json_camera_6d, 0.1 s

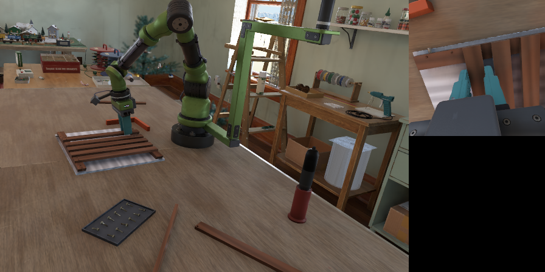R -289 -24 1214, 4 89 45, 54 36 -76, 25. Camera 476, 11 -93 -36
{"arm": {"position": [-0.289, -0.024, 1.214], "rotation": [0.841, -0.275, 0.466, 0.540, 0.355, -0.763], "gripper": 0.025}}

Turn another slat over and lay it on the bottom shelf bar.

{"arm": {"position": [-0.289, -0.022, 1.215], "rotation": [0.841, -0.274, 0.467, 0.540, 0.355, -0.763], "gripper": 0.000}}
